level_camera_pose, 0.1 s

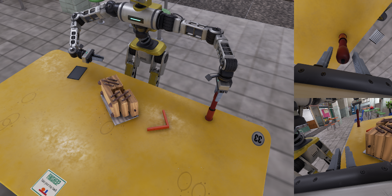R -318 847 1169, 97 11 -22, -22 0 -98, 14. L 388 800 771, -3 100 0, 14 0 99, 55. Base. Camera 1008, 0 73 68, 100 0 0
R421712542597511478478500402014 L597700443497600500514500599055 B500500500

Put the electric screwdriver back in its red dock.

L597692443497600500514500599055
